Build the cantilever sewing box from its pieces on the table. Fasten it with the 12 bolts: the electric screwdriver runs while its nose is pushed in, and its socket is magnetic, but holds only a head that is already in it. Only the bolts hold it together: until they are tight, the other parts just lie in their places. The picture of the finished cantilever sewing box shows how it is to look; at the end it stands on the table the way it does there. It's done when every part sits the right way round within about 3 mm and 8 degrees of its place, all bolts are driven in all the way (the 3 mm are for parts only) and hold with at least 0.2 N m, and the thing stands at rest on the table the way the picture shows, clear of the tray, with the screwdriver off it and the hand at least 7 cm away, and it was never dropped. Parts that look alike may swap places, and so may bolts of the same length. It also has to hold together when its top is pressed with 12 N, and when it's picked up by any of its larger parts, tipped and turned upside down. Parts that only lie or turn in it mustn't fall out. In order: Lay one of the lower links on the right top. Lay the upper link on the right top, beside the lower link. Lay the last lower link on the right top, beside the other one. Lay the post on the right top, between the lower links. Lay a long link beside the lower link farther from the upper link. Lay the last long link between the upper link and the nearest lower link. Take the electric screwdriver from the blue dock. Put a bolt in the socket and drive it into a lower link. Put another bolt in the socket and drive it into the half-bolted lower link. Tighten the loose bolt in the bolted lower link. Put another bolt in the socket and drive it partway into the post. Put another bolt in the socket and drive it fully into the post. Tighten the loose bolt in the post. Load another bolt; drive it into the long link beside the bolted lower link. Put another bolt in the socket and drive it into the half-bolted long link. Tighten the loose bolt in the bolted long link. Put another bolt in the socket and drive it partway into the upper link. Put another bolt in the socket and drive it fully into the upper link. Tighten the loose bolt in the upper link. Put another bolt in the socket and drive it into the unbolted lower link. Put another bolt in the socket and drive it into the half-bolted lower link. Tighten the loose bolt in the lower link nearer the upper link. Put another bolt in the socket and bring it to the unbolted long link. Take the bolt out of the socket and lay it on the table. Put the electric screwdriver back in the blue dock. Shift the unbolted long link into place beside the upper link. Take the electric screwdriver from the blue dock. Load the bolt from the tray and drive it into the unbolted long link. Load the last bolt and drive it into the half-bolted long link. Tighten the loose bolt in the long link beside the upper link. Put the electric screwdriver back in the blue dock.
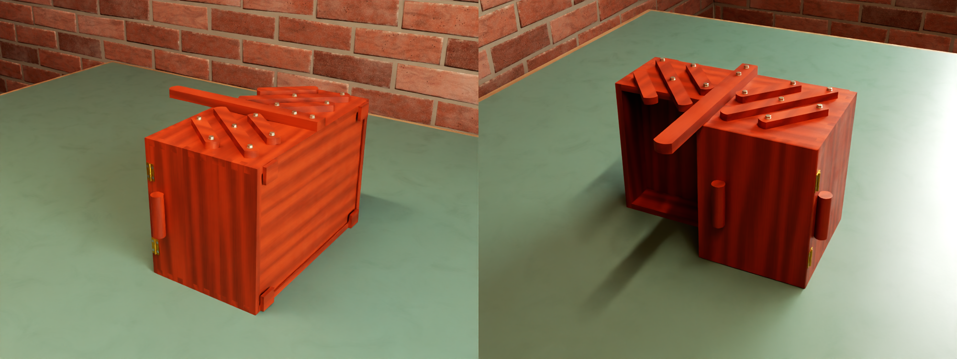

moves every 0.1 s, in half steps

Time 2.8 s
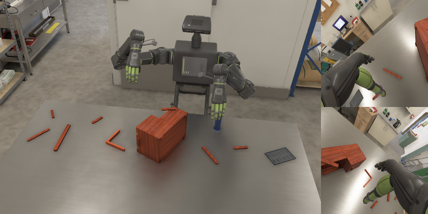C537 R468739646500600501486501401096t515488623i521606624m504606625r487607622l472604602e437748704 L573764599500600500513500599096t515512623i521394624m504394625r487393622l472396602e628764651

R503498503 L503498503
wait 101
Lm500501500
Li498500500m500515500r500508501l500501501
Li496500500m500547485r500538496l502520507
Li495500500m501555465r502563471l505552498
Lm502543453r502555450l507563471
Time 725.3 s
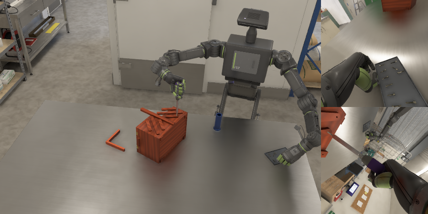C537 R526741598507521402598516511000t536563603i519535571m505534570r491531565l479538555e518745710 L671828570487596526589500545000t518464606i518441608m506456574r490460566l478461559e717777638

hold
R500496503
R501496504
hold
Rl501501500
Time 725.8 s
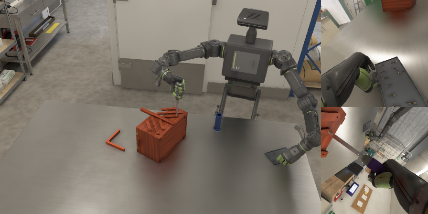C537 R526741598507521403598516511000t536563603i519535571m506534570r491531565l479538555e518745710 L671828570487596526589500545000t518464606i518441608m506456574r490460566l478461559e717777638

Ri502509486
Rr499512487
Rm500509489l501500500
hold
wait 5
Rm499509489
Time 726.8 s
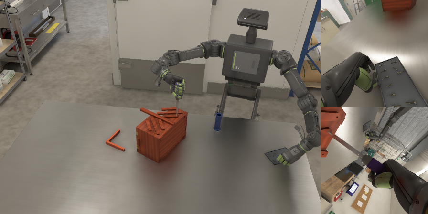C537 R526741598507521403598516511000t536563603i520535571m505534570r491531565l479538555e518745710 L671828570487596526589500545000t518464606i518441608m506456574r490460566l478461559e717777638

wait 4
Rl501500499
Rm500509489
hold
hold
Rl501500500
hold
R501494502
R501492502
hold
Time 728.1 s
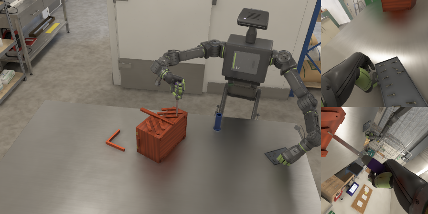C537 R525740598507521403598516511000t536563603i520535571m505534570r491531565l479538554e518744709 L671828570487596526589500545000t518464606i518441608m506456574r490460566l478461559e717777638

Rm501509489
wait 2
R503498503
R503500503
Rm500509489
R500500503
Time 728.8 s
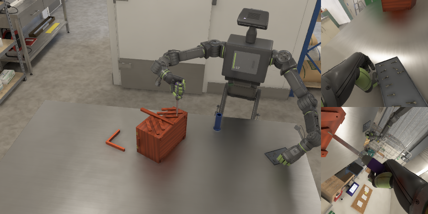C537 R526741598507521402598516511000t536563603i520535571m506534570r491531565l479538554e518745709 L671828570487596526589500545000t518464606i518441608m506456574r490460566l478461559e717777638

hold
R503502503l501500501
R503502503
R503502503
R501502502
